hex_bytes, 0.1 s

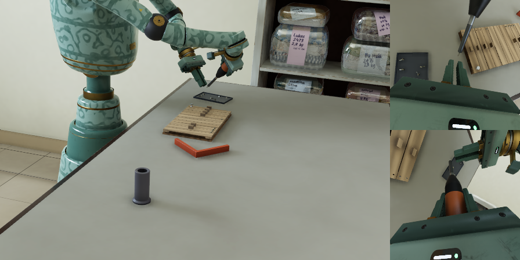R 151 460 1976, -7 65 76, -50 -68 54, 37. L 63 547 2059, 50 73 -46, -67 -1 -74, 9. Base. Camera 643, 2 34 94, 100 -6 0

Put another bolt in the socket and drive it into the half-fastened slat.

7ED7FC7CD80D8037FBFF87F57C780C8DB7C86EEEA3800800800
